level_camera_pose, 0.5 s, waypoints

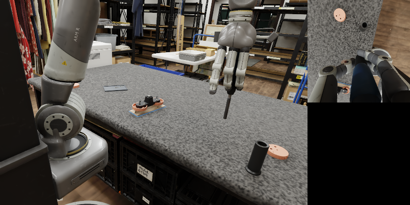R 254 160 568, 6 100 -6, -51 -2 -86, 20, tips 0 -18 173, 30 4 177, 0 24 177, -30 95 176. Base. Camera 427, 3 40 92, 100 -7 0
R563540392506600494449498414020t500500500i500500500m500500500r500500500 B500500500

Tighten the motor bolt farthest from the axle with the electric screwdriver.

R528543422515599495489496401005t500520491i500498500m500471486
